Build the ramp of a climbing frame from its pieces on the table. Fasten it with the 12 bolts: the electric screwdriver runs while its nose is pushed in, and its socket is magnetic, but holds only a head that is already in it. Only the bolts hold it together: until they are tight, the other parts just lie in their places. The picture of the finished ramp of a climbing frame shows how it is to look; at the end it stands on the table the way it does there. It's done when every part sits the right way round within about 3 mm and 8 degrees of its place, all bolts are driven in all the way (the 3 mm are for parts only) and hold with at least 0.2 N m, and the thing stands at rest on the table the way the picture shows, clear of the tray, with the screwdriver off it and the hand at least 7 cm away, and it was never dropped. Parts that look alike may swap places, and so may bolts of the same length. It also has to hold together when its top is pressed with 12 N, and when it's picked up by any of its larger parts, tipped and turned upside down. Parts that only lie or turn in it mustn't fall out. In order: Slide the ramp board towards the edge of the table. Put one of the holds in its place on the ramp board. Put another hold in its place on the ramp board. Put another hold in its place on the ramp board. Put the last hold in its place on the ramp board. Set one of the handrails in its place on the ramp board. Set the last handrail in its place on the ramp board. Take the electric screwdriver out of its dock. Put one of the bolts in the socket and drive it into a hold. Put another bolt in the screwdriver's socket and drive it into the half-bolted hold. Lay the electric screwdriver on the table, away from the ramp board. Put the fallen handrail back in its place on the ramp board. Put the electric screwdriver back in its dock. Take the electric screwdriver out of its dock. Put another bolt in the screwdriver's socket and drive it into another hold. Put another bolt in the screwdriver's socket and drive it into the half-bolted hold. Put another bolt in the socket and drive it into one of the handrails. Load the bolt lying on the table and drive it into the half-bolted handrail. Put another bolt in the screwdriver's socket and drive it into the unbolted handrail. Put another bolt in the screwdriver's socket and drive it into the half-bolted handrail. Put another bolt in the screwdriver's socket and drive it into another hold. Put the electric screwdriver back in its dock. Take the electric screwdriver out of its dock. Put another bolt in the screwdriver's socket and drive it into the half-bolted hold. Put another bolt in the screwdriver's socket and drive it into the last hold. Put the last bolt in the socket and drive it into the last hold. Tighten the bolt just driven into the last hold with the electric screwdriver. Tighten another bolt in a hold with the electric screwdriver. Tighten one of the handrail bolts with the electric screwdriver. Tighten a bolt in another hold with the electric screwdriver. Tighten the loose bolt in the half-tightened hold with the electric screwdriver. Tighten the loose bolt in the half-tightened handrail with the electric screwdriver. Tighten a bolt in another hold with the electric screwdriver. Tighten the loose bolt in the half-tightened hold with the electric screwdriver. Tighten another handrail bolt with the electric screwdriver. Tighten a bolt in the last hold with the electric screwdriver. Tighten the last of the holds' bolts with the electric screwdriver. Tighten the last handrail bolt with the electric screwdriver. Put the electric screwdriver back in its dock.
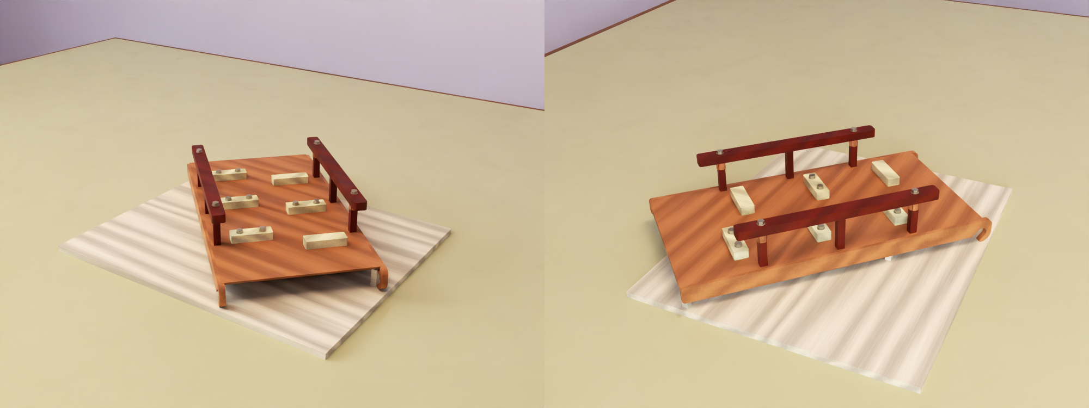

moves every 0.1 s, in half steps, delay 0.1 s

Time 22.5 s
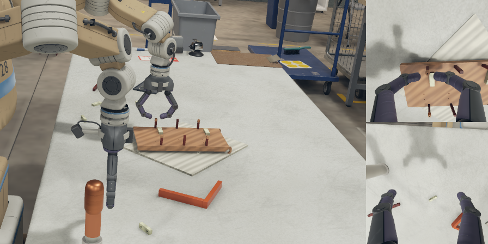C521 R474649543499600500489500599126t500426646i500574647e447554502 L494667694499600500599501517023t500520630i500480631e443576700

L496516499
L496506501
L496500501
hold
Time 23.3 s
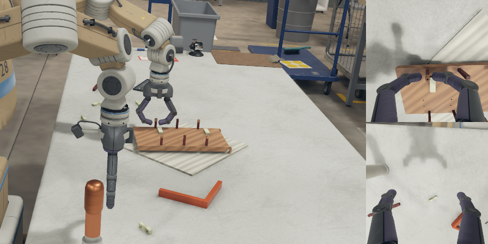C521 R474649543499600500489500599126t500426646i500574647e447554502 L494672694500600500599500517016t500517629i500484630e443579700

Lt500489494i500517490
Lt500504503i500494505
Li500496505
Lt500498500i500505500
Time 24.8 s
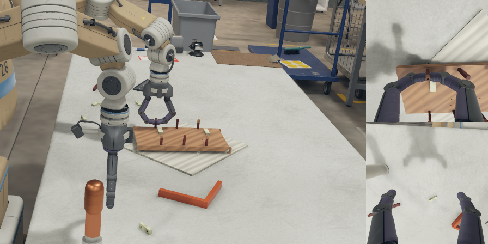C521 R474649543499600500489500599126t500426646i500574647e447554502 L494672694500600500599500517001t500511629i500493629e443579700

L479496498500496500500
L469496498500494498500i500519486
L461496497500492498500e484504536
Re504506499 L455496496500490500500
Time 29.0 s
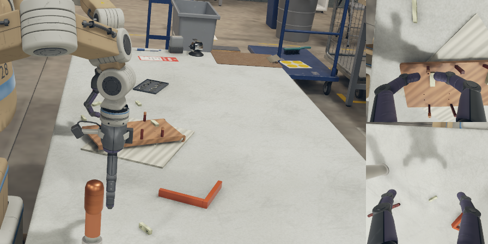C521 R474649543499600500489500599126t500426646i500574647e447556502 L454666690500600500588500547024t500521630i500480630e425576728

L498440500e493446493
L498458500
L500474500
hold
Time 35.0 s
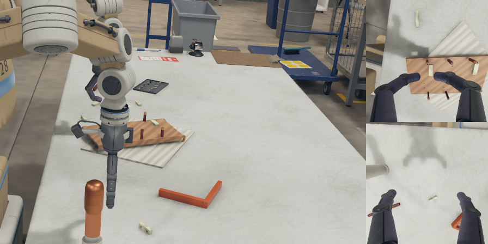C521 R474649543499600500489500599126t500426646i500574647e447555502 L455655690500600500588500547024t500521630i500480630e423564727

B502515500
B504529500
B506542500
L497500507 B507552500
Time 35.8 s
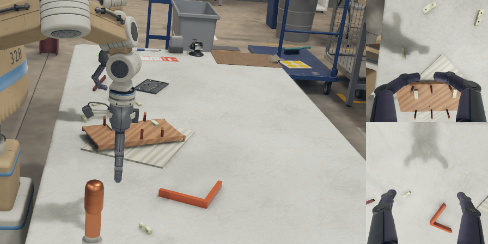C521 R475649572499600500489500599126t500426646i500574647e449555532 L455655719500600500588500547024t500521630i500480630e424564757

B506546500
B504534500
B502518500
hold
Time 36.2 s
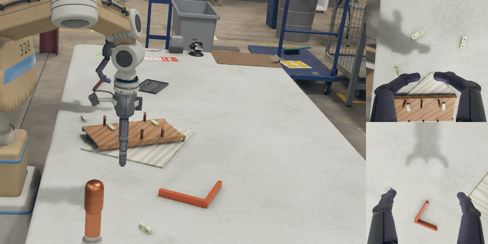C521 R476649593499600500489500599126t500426646i500574647e449555551 L456655740500600500588500547024t500521630i500480630e424564776

hold
hold
hold
hold
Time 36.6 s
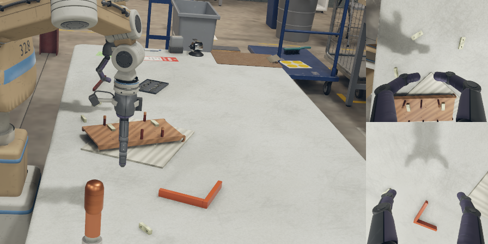C521 R476649593499600500489500599126t500426646i500574647e449555553 L456655740500600500588500547024t500521630i500480630e424564778

hold
hold
hold
hold
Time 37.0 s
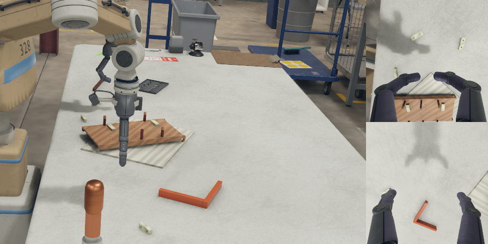C521 R476649593499600500489500599126t500426646i500574647e449555553 L456655740500600500588500547024t500521630i500480630e424564778

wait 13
L498498500t500505500i500495500
L500498502
L508500511500502500500
L519502525
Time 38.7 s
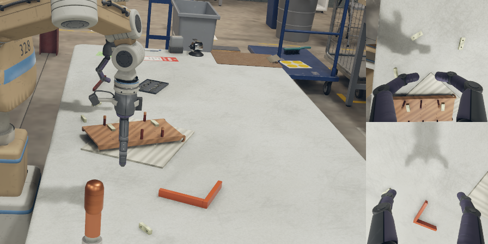C521 R476649593499600500489500599126t500426646i500574647e449555553 L456655740500600500588500547031t500524630i500477630e424564778

L533506545500504500500
L549510564500508500500
L559512572500510498500
L566512577500510498500
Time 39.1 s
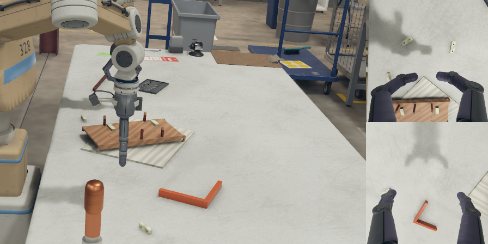C521 R476649593499600500489500599126t500426646i500574647e449555553 L463657749499600500590501544034t500526630i500475630e424566778

L558514570502508498500
L548520560502508498500
L535528546
L519534527
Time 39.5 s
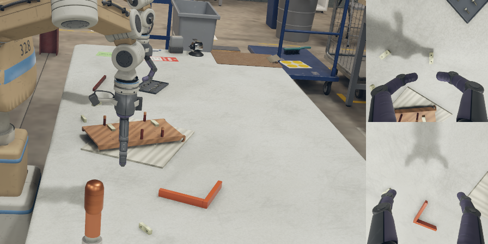C521 R476649593499600500489500599126t500426646i500574647e449555552 L475661763499600499592501538034t500526630i500475630e427569776

L509536513502502498500
L501530504
L498522500
L496510499
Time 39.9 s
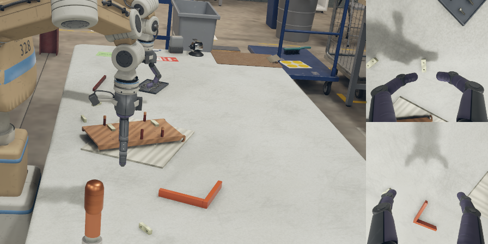C521 R476649593499600500489500599126t500426646i500574647e449555552 L478667767499600500593501537034t500526630i500475630e430574775

L498502500
hold
hold
hold
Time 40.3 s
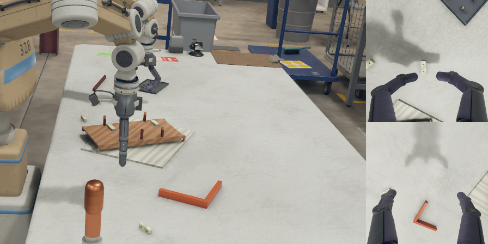C521 R476649593499600500489500599126t500426646i500574647e449555552 L478670768500600500593500537034t500526630i500475630e430575775

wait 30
L496498499t500495500i500505500
L495502497
L495512493t500499500i500501500
L491528487t500496498i500506497
L487540484t500492496i500512494
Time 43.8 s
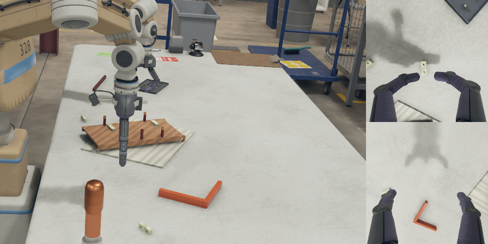C521 R476649593499600500489500599126t500426646i500574647e449555552 L478672767500600500593500537027t500522630i500478630e430575775

L488540488t500489495i500517492
L491534494t500502502i500497503
L495526497
L500520498
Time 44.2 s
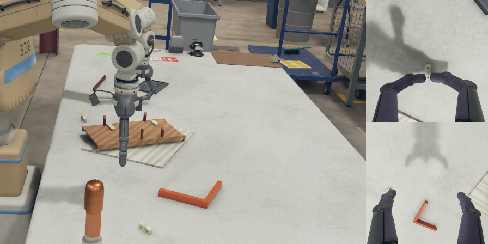C521 R476649593499600500489500599126t500426646i500574647e449555552 L476680765500600500593500537012t500516628i500487627e430580775

L500514498
L500506498
hold
Lt500501501i500499501
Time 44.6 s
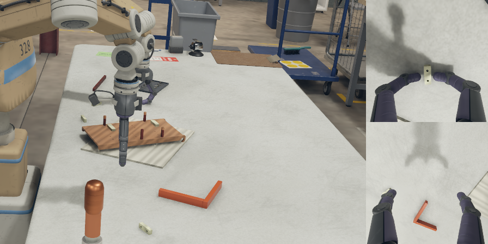C521 R476649593499600500489500599126t500426646i500574647e449555552 L476683765500600500593500537022t500520629i500481630e431582774

hold
Lt500502501
Li500498501
hold
Li500498502
Lt500502502
Lt500499502i500500502
Lt500500501i500501500
Lt500497499i500504499
Lt500495498i500508497
hold
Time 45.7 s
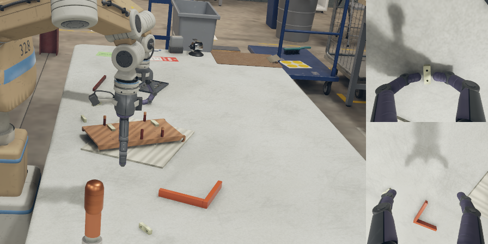C521 R476649593499600500489500599126t500426646i500574647e449555553 L477683765500600500593500537019t500518629i500482629e431582774

Lt500497499i500505498
Lt500497500i500504499
L496498501
Lt500497500
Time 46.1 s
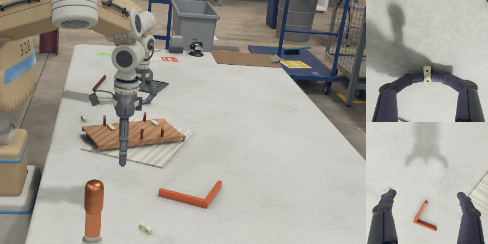C521 R476649593499600500489500599126t500426646i500574647e449555552 L477683765500600500593500537010t500515628i500488628e431583774

L496500501t500497499i500504499
hold
Lt500497500i500505499
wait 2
Lt500496499i500505498
L496496499
L496492499i500506498
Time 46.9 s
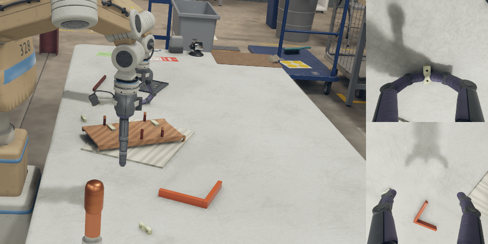C521 R476649593499600500489500599126t500426646i500574647e449555552 L477683765500600500593500537009t500513628i500488629e431582774

L498490500
L498482500
L496468501t500496498i500507497
L496452499
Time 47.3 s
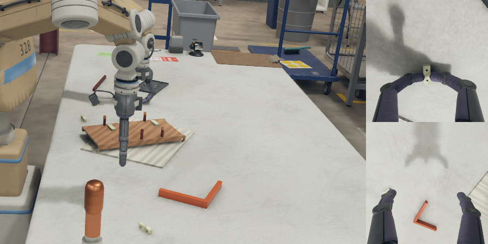C521 R476649593499600500489500599126t500426646i500574647e449555553 L476681765500600500593500537008t500513629i500488629e431582774

L496434501
L498420498
L500414498
L500424498
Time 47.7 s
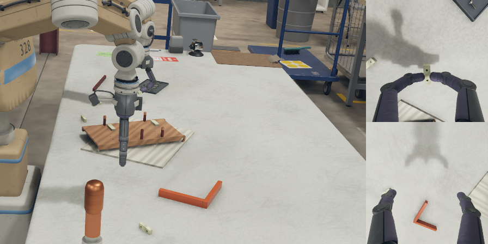C521 R476649593499600500489500599126t500426646i500574647e449555552 L476669765501600500593499537008t500513629i500488629e428575776

L500446498
L498468498
L498484498
hold
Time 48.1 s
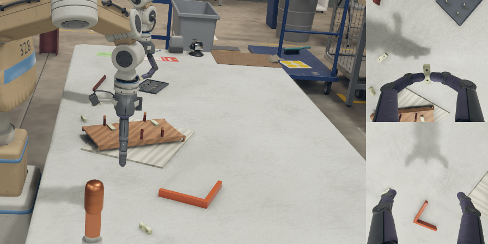C521 R476649593499600500489500599126t500426646i500574647e449555553 L476658765500600500593500537008t500513629i500488629e427569777

hold
hold
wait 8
L499496494
L498498478
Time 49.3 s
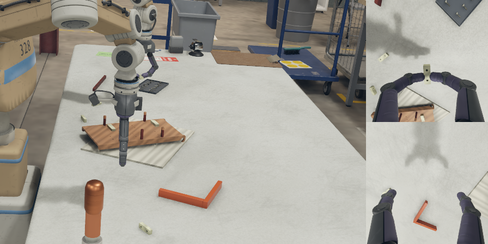C521 R476649593499600500489500599126t500426646i500574647e449555552 L476657765500600500593500537008t500513629i500488629e427568776

L498500458i500507496
L500500435500498500500
L500498416
L502498402500496500500t500496499
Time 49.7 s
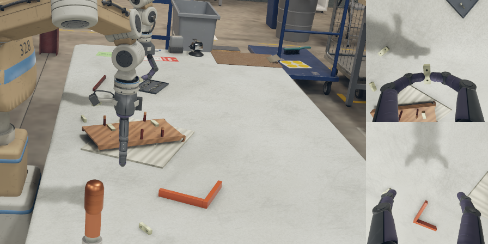C521 R476649593499600500489500599126t500426646i500574647e449555552 L477658757500600500593500537008t500513629i500488629e429569774

L503498396e541496445
L504498393500496500500e543488437
L504498391
L502500394498496500500
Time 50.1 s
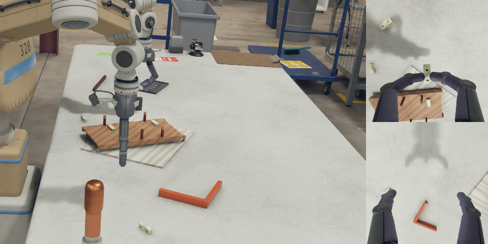C521 R476649593499600500489500599126t500426646i500574647e449555553 L478658737500600501592500540008t500513630i500488629e436567764

L498502394498496500500t500495498
L498500394498496500500
L500498394e529502417
L502498392498496500500
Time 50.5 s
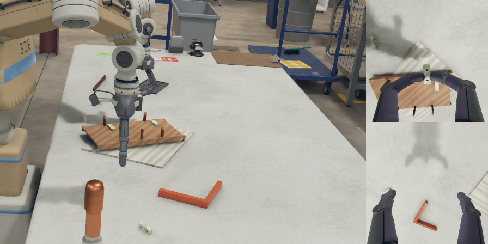C521 R476649593499600500489500599126t500426646i500574647e449554553 L478659715500600500591500542008t500513630i500488629e443568751

L500500394
L498502394500496498500e514498402
L498504393
L499506409500498498500
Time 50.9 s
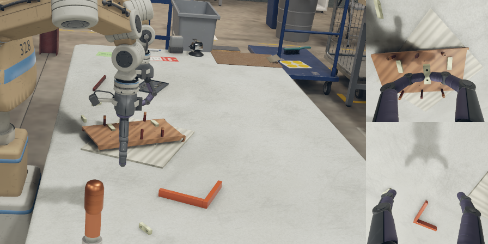C521 R476649593499600500489500599126t500426646i500574647e449554553 L478659692499600500590500544008t500513630i500488629e448569732

L498514425498498500500
L499522453
L500530478500498498500
L499534494
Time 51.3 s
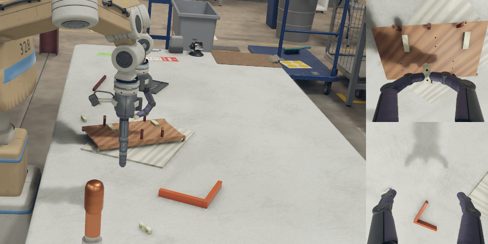C521 R476649593499600500489500599126t500426646i500574647e449554553 L479662676499600500589501546008t500513630i500488629e448572716

L498534500
L498528502
L498522502
L496512503
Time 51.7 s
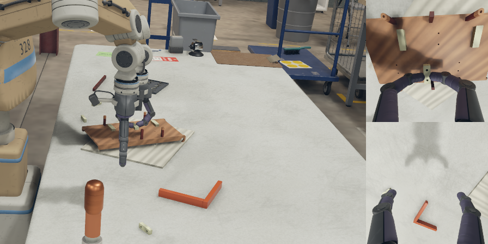C521 R476649593499600500489500599126t500426646i500574647e449554553 L479669675500600500589500546008t500513630i500488629e448577714

L496504503
hold
Lt500496497
L496498501
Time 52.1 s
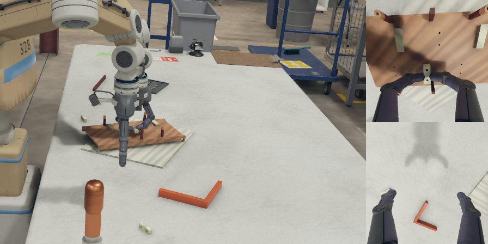C521 R476649593499600500489500599126t500426646i500574647e449554553 L479672675500600500589500546008t500513630i500488629e448578714

Li500507497
hold
Lt500496498
hold
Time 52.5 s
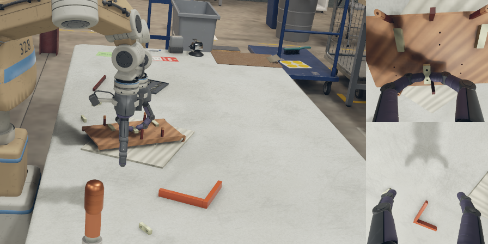C521 R476649593499600500489500599126t500426646i500574647e449554553 L479672675500600500589500546008t500513629i500488629e448578714

hold
hold
hold
hold
Li500507496
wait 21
L498502502
L500508500
L500514500
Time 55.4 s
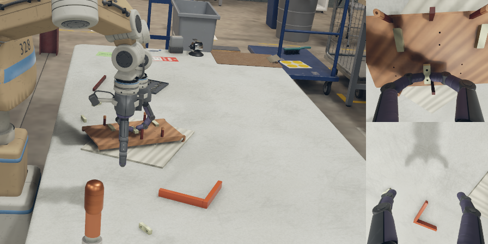C521 R476649593499600500489500599126t500426646i500574647e449554553 L479672675500600500589500546008t500513629i500488630e448578714

L500516500
L498512502
hold
L496500503
